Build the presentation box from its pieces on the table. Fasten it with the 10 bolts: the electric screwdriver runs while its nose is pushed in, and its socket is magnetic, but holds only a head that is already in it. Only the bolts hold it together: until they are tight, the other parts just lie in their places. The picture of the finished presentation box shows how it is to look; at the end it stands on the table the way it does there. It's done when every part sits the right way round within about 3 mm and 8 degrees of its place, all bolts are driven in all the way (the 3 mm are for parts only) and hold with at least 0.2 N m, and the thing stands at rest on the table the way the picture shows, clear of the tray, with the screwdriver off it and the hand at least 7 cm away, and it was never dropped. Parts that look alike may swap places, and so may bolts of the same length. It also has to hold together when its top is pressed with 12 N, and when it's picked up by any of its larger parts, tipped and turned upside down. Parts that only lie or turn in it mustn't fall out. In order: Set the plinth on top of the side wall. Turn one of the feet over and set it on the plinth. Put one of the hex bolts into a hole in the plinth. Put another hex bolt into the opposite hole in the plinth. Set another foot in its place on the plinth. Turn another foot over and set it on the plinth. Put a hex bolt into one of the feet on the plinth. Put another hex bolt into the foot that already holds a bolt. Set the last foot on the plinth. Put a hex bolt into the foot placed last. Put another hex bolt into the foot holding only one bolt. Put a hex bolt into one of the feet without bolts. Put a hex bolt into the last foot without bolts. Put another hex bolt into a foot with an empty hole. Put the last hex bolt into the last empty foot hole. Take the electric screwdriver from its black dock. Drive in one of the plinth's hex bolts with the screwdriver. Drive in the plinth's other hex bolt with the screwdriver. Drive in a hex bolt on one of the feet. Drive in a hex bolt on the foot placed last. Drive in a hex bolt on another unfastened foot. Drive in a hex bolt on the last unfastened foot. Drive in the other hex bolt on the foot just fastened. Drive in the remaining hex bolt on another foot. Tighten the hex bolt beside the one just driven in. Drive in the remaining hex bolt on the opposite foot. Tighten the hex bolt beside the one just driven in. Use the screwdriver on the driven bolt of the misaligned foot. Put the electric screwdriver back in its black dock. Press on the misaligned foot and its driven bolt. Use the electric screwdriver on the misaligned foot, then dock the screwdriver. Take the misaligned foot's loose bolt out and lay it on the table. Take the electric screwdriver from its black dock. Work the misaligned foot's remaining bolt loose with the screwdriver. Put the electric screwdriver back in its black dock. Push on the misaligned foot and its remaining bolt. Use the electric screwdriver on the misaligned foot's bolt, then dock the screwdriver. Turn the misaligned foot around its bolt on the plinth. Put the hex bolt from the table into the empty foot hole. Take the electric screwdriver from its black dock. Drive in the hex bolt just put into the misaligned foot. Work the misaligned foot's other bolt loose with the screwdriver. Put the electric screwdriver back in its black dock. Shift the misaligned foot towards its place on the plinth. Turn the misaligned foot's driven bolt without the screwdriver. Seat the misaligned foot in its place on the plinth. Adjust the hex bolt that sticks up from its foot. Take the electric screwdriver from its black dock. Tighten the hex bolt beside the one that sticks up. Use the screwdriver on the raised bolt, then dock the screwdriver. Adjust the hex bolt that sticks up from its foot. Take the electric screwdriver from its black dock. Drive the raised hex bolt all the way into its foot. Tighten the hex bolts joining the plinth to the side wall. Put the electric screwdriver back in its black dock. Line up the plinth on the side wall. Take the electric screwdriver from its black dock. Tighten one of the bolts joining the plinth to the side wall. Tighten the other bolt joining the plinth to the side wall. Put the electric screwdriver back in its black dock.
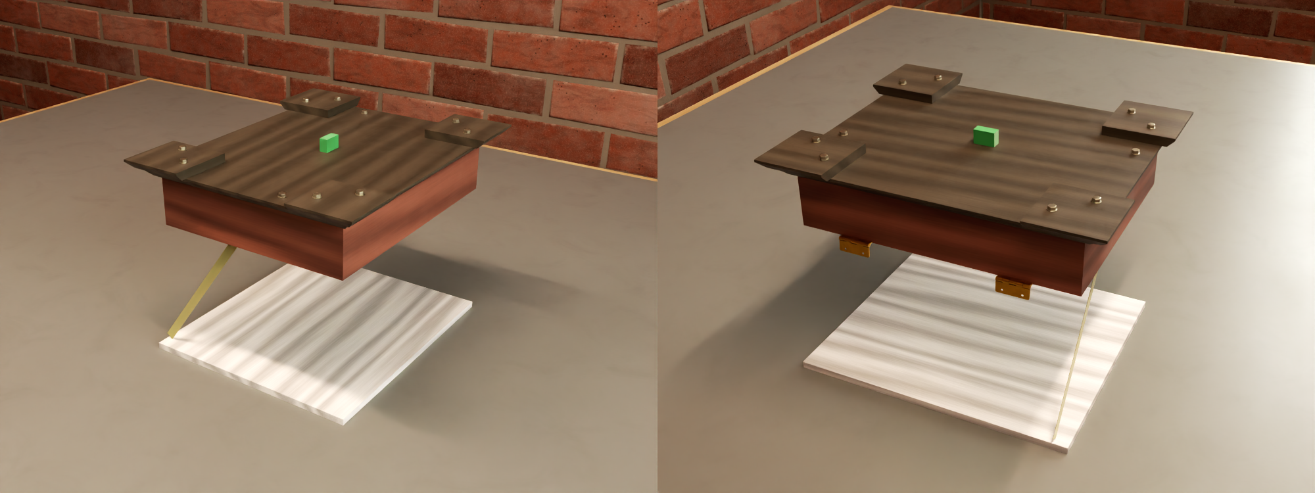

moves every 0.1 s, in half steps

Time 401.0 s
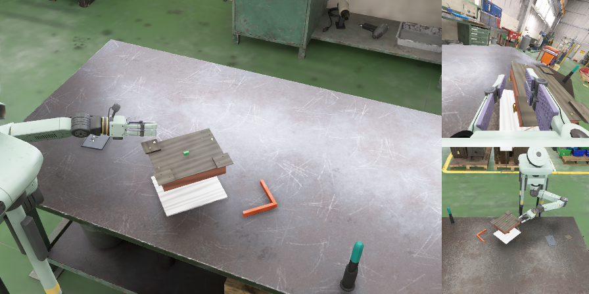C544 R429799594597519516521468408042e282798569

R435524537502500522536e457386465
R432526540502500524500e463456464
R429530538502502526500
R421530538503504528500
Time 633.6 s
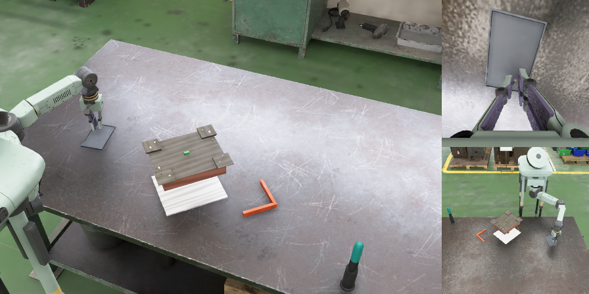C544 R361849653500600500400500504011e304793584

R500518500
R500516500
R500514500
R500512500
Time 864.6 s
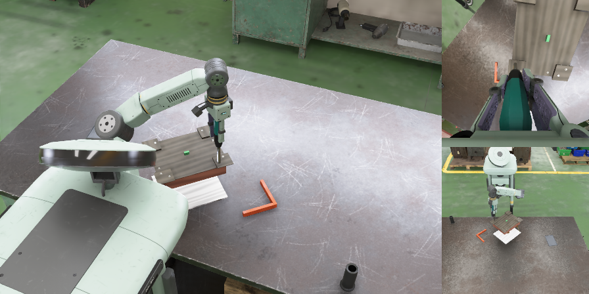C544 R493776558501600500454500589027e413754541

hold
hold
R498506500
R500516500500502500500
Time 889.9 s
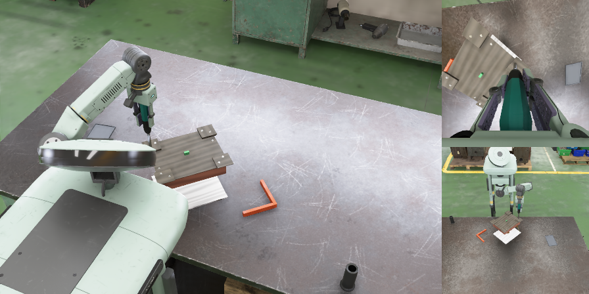C544 R431776576501600501412500547027e375755516

R500508500500502500500
R500516500
R500506500
R500492500500500500500
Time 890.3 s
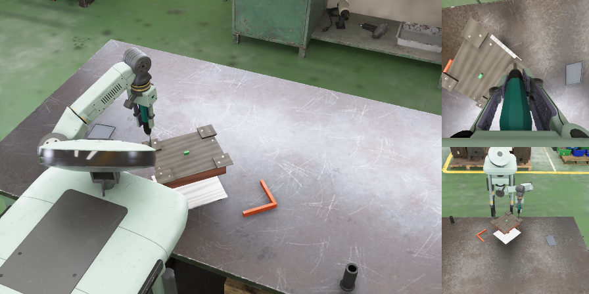C544 R431777575501600501412500548027e375755516

R500492500
hold
R500498500
R500500500
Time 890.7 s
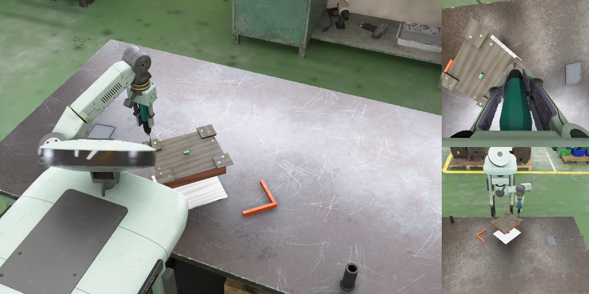C544 R431776575501600501412500548027e375755516

R500508500
R500518500
R500508502
R500492502
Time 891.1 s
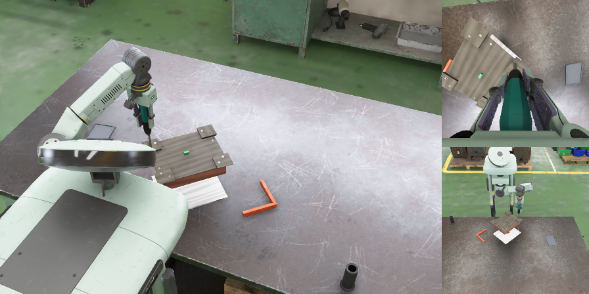C544 R431777575501600501412500547027e375755516

R500492502
hold
R500498500
R500500500
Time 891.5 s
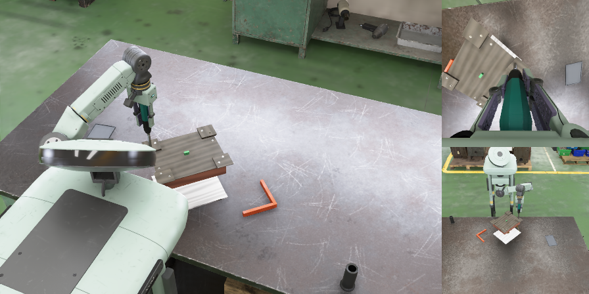C544 R431776576501600500412500548027e375755516

R500510500
R500518500
R500508500
R500492502
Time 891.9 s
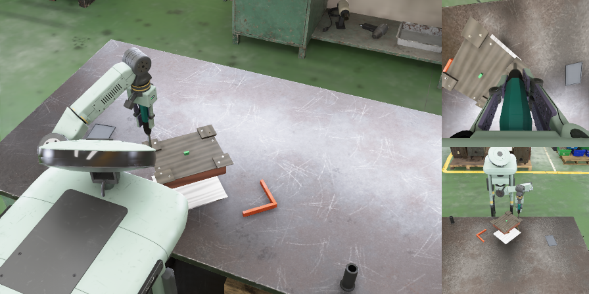C544 R431777575501600501412500547027e375755516

R500492500
R500498500
hold
hold
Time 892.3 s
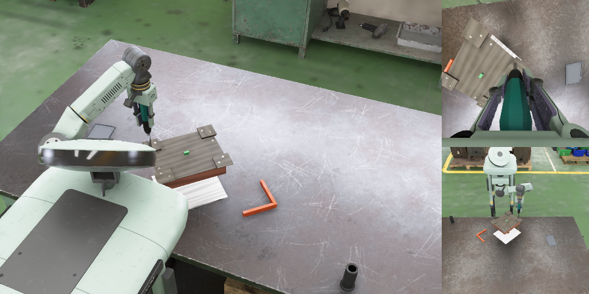C544 R431776575501600501412500548027e375755516

hold
hold
hold
hold
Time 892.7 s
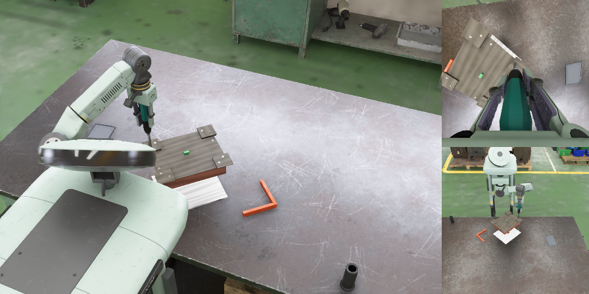C544 R431776576501600501412500548027e375755516

R500494500
R500490500
R500488500
R500488500
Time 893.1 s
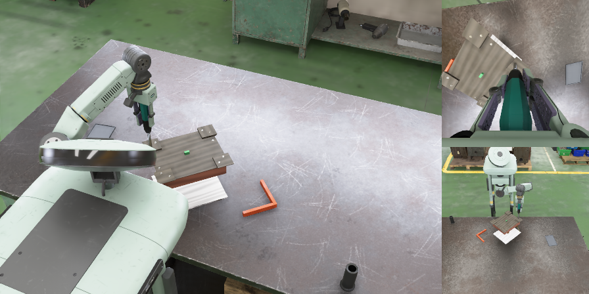C544 R431776576501600500412501548027e375755516

hold
hold
hold
hold
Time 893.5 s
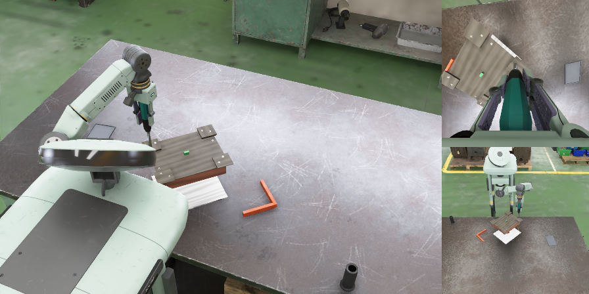C544 R431775576501600501412500548027e375754516

R500498498
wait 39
R500496500
R500492500500496500500e501490496
R500488500500484500500
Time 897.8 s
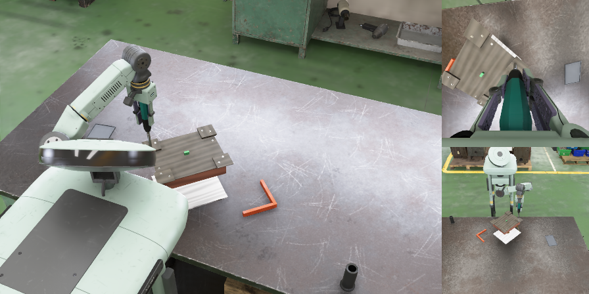C544 R431774576501600501412500547027e376753516

R500486500500462500500
R500486502500436500500
R500490502500412500500
R500496502500396500500e507482493
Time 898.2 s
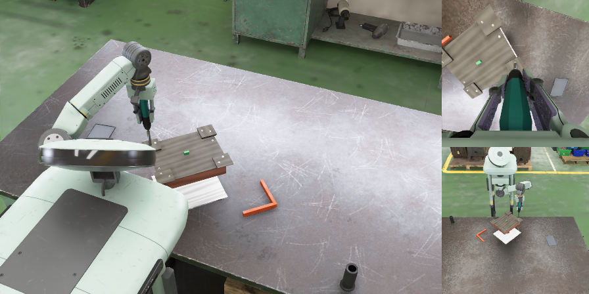C544 R431772576500600501400500508027e377748514

R503498504500386500500e506494499
R503498506500384500500e507498505
R505498505500386500500e507496505
R505498505500388500500e507492503
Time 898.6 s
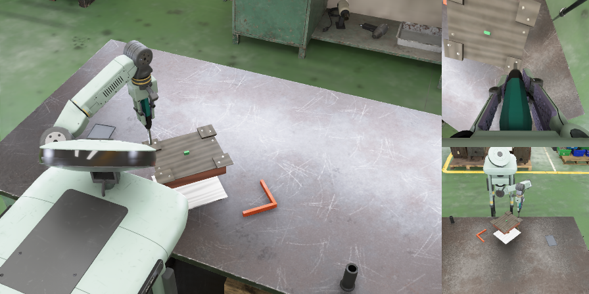C544 R432772577499600500425500434027e378747514

R505498507500384500500e509492505
R505498507500386500500e509494505
R505498507500388500500e509496507
R506498509500388500500e509492505
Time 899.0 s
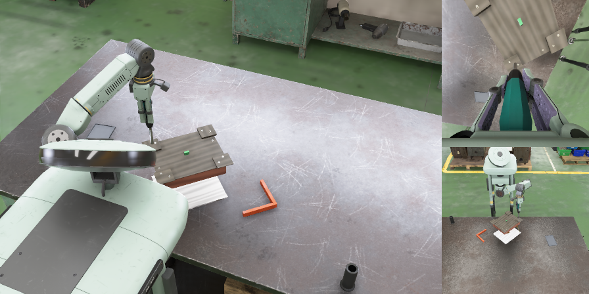C544 R433772578499600499497499400027e380746515

R506498509500384502500e511492504
R506498509500386502500e510500509
R506498509500388500500e507498507
R506498509500386500500e505498505
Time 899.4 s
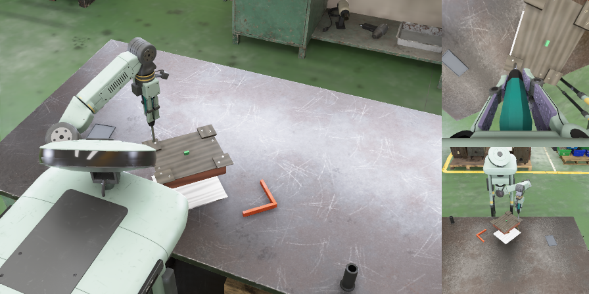C544 R434772580500600498571499430027e382745517

R505498507500386500500e507496505
R505498507500386502500e508492501
R505496507500386502500e507496503
R505496507500388502500e507496503
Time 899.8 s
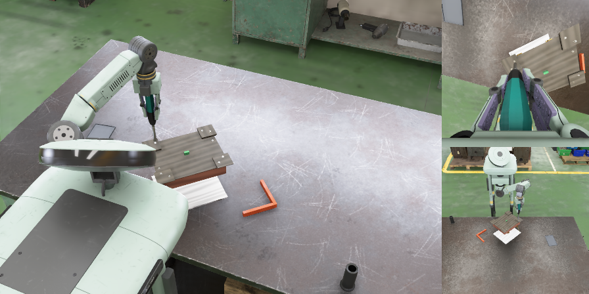C544 R435772582500600498600500503027e383744517

R503496508500386500500e505502505
R503496508500386500500e504496499
R503496506500384500500e502500502
R503498504500384502500e502496500
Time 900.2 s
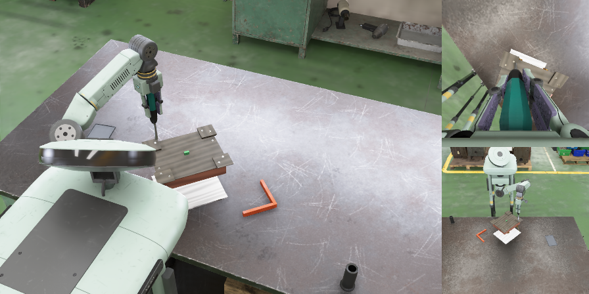C544 R436771584502600498566500575027e384744518

R502500502500386502500e500502502
R502498502500386502500e502496498
R500498502500394502500e502502502
R500496502500406502500
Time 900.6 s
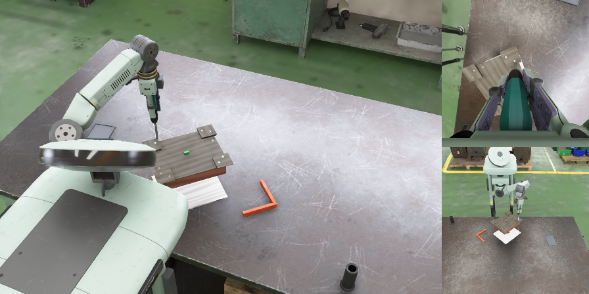C544 R436771584501600499493501600027e384744518

R500498500500430502500
R500498500500454500500
R500498500500480500500
R500498500500494500500
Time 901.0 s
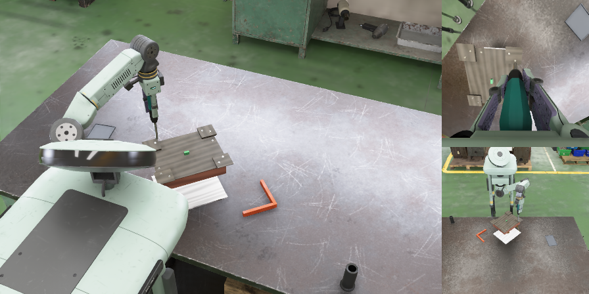C544 R436771584501600499458501591027e385741517

hold
hold
hold
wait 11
R498500498e493512505
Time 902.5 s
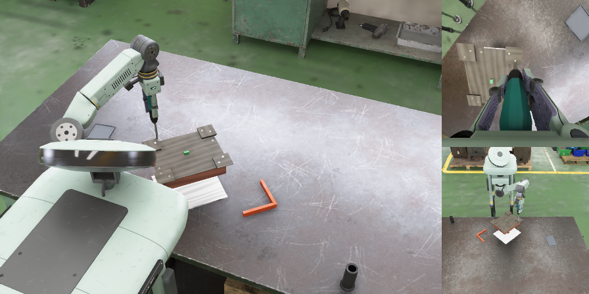C544 R436771584500600499458501591027e385741517

R495502497
R493506495502500498500e486518500
R491508493
R491510495
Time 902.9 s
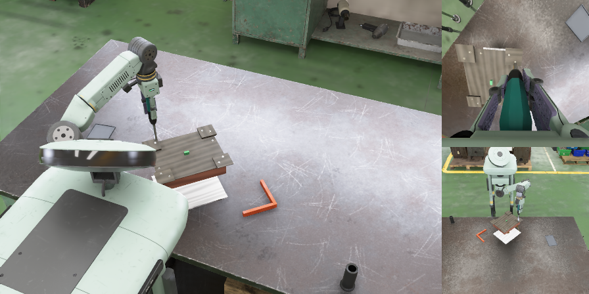C544 R435773583501600500458500591027e382745517

R495508497
R498510498
R498508500
R498506500
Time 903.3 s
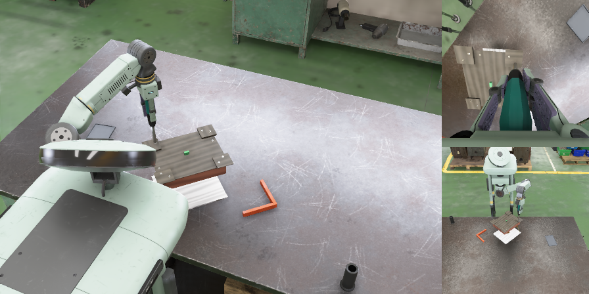C544 R434775583501600500458500591027e381746516

R500504500
hold
hold
hold
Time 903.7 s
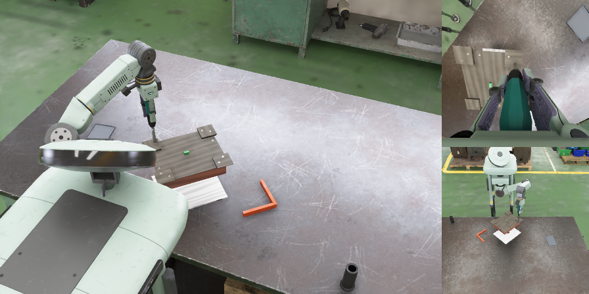C544 R434776583501600500458500591027e381746516

R500502500
hold
hold
hold
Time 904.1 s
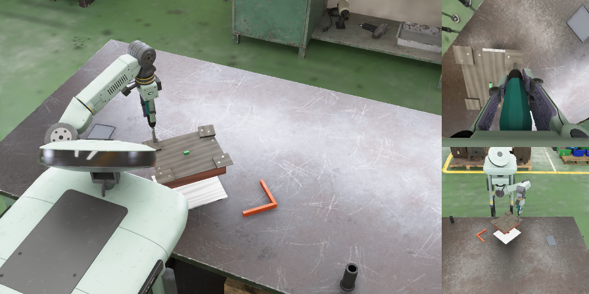C544 R434776583501600500458500591027e381746516

R502502500500524500500
R502502500500566500500
R502502500500598500500
R500502498500612498500
